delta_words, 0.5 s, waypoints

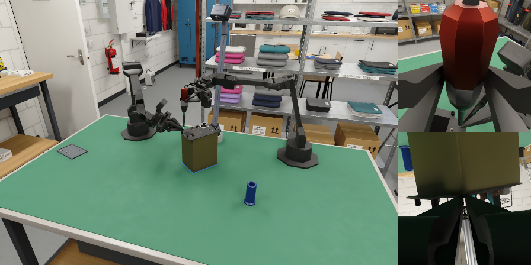R -83 551 1126, 94 29 -18, 21 -6 98, 2. L -66 406 1123, -71 30 -64, -68 -3 73, 33. Camera 1507, 0 45 89, 100 0 0

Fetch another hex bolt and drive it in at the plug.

R left 1 away 1 ccw 1 tipleft 1 close 2 L right 2 down 4 cw 1 tipleft 1 close 10
